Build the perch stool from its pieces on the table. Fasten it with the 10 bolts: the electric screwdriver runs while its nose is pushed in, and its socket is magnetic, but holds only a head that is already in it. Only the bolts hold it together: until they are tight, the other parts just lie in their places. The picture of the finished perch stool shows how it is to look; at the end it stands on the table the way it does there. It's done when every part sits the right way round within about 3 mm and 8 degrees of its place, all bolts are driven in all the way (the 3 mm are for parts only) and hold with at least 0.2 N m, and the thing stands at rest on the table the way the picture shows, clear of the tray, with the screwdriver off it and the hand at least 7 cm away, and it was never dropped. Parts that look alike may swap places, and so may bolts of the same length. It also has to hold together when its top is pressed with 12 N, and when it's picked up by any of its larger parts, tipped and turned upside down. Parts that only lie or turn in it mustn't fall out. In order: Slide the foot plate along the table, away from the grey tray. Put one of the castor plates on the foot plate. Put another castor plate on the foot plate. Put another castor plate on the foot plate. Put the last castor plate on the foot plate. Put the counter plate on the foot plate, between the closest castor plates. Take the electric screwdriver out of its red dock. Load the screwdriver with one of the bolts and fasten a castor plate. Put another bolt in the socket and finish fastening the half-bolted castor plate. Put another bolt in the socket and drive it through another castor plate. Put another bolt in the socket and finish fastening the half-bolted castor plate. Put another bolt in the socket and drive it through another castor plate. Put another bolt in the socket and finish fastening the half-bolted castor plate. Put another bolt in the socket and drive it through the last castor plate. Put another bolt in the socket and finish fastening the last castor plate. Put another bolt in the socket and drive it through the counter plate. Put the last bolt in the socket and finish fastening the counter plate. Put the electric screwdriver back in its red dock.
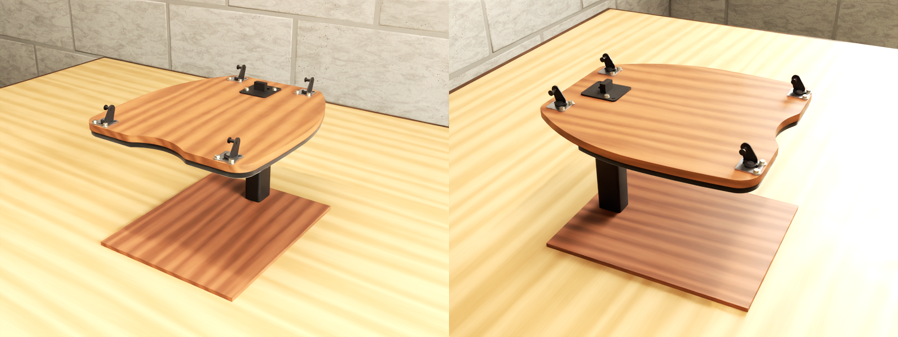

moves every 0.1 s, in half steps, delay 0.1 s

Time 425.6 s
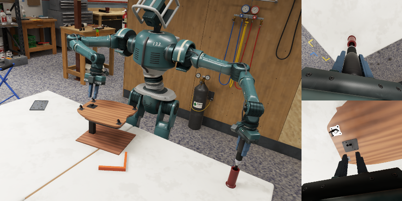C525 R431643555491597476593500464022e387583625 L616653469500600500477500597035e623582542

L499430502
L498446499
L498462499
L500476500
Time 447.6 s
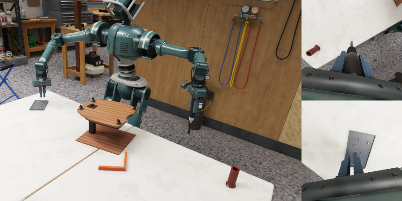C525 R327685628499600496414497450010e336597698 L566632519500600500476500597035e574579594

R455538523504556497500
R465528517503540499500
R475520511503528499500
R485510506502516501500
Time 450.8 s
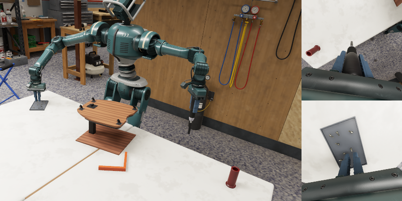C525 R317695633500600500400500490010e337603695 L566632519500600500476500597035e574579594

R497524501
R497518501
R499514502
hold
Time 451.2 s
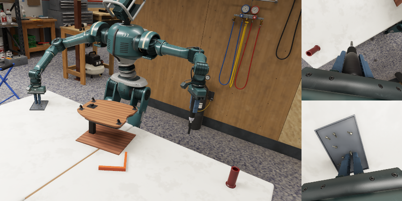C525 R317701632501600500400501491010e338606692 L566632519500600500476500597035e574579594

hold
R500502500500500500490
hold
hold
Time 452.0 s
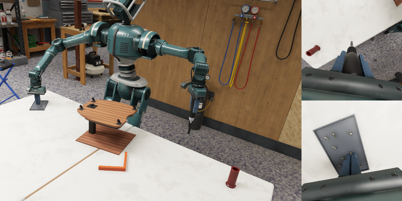C525 R317701633500600500400500491002e338606692 L566632519500600500476500597035e574579594

R496466500
R498462499e492474510
R498466499
R500478500
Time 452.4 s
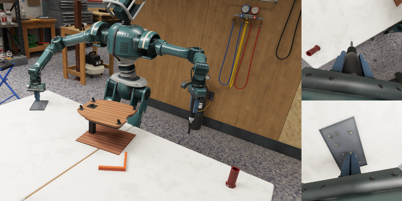C525 R317695632500600500400500491002e337603694 L566632519500600500476500597035e574578594

R500488500
hold
hold
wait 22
R505498496498498499500 L484492507
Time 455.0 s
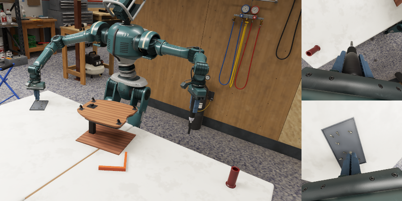C525 R317692632500600500400501491002e337601695 L566632519500600500476500597035e574578594

R512494491497496494500 L466484516
R518490487496492491500 L445474524
R527488485493490487500 L426466530
R537486479492488486500 L415458533
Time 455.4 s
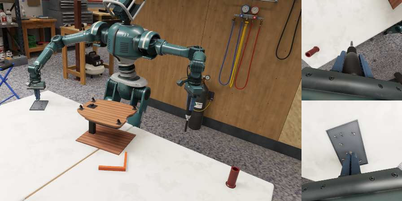C525 R319691631504600499401504488002e337601695 L560629522500600499476501597035e575577596

R543482476491486483500 L410450535
R550478471487484482500 L406450537
R553478470486482481500 L403452538
R556478469484480480500 L402454540
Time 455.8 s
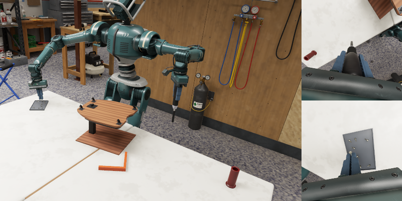C525 R328688626516598493403514478002e337601695 L541620529500600499476501597035e575576596

R554478468483480477500 L402456540
R554480468482482479500 L401458539
R555482467481482480500 L398456539
R551482469483484481500 L407458535e453512449
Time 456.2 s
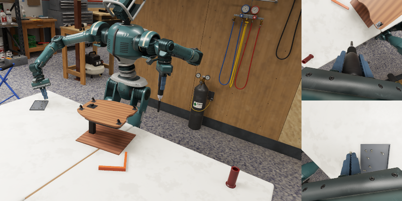C525 R339683619532593484411524462002e337602695 L521611537500600499476501597035e570581589

R545482472485486482500 L419458531e461484460
R541480475484486484500e500506496 L423458531e463466463
R545480472481486485500 L416460536e457462462
R550476468480486482500e502518497 L404456541e442460456
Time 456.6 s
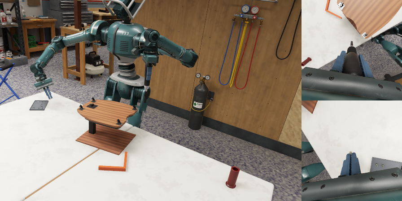C525 R349679613545586478419530449002e338603693 L503603544500600499476501597035e561580580

R551470466478484481500 L393456544e434456454
R555476471477484483500e505522496 L396474543e430460461
R554470468475486484500 L394484542e431450468
R557476472476486482500 L396500543e431446476
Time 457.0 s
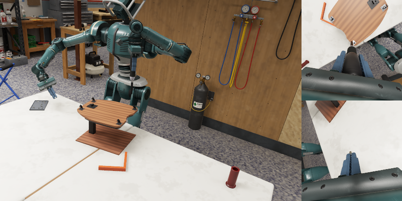C525 R360673606558576471429530436002e339605692 L482595552500600499476501597035e548572571

R553472470476486482500 L392508543e425446479
R555474471475486484500 L389518544
R553476470475488484500 L391522545
R551476466475490484500 L393522544502500501500e403486481
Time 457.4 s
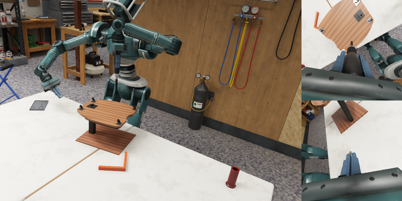C525 R372668601570562466440526425002e340611691 L460597561500600499476501597035e532562566

R550478468475490484500 L396522543
R549476470474492485500 L397522541
R547476473474492485500 L398524539
R544476474476494486500 L397524537
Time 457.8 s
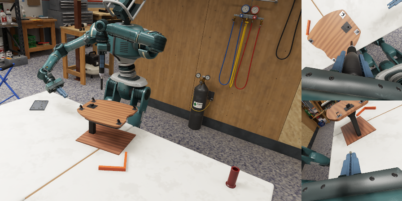C525 R382663594579547461448518416002e344616687 L438602570500600500476501597035e512560562

R539480476479494488500 L400528532
R538482477481496489500 L402530532
R534484480484496491500 L404530536
R529486484485498494500 L413526537
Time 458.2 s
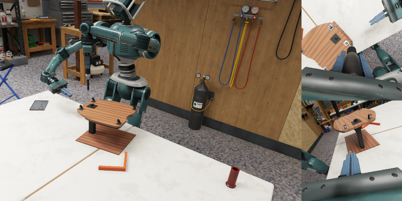C525 R391659589585533458453509412002e347621684 L417608577501600500476500597035e490561564

R524486490487498495500 L430522532
R518488492490498494500 L443518525
R514492492491498495500 L456514517
R513496493495498497500 L468510512
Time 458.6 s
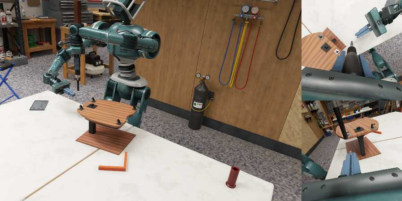C525 R396656586587525457455502411002e349624683 L401612584500600500476500597035e475563570

hold
L495498502
hold
L500498500
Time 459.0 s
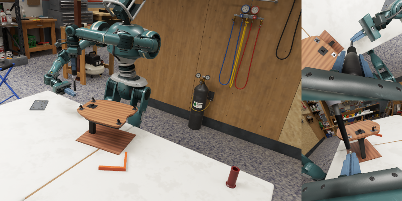C525 R398655585587523457456501410002e350625682 L397614586500600500476500597035e471564572

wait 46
L502500501
L503504499
L504510497
L505512496
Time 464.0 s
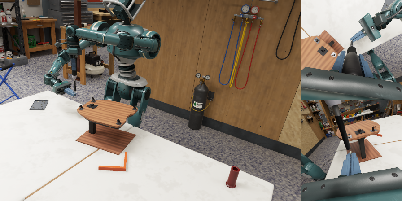C525 R398655585587523457456501410002e350625682 L397614586500600500476500597035e471564572

L504512497
L500508500
L495504502
R500498500 L491502504
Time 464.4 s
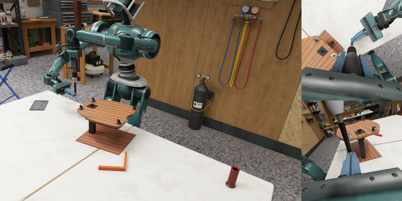C525 R398655585587523457456501410002e350625682 L398617585500600500476500597035e472566571

L494500503
L497498501
L499498497
L504500497
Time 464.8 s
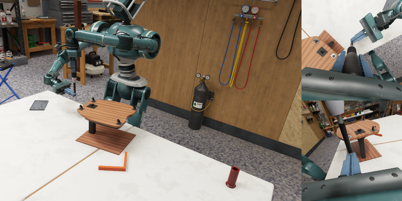C525 R398656585587523457455501410002e350625682 L397617585501600499476501597035e470566572

L504500500
L503500504
L498500503500506500500
L496500503500520500500
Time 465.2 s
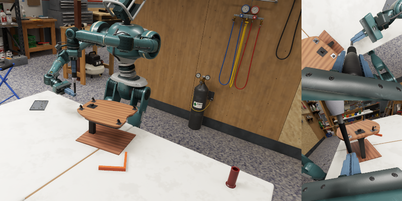C525 R398655585587523457456501410002e350625682 L397617585500600500476500597035e471566571

L497500501500534500500
L499500502502546501500
L500500500502552501500
L500500500502552501500
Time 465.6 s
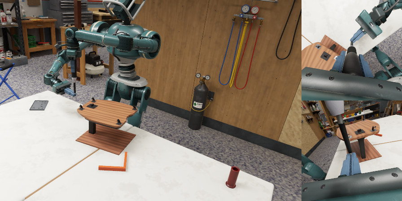C525 R398655585587523457456501410001e350625682 L397617586500600499498501600035e471566572

L500500500502552501500
L500500500500552500500
L502500501499554502500
L502500501499552502500
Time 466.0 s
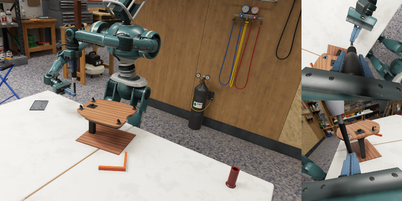C525 R398655585587523457456501410001e350625682 L397617586500600500536500593035e471567571

R500498500498500499500 L500500500502552501500
L498502499502552501500
L499502502500552500500
L499500502500552500500
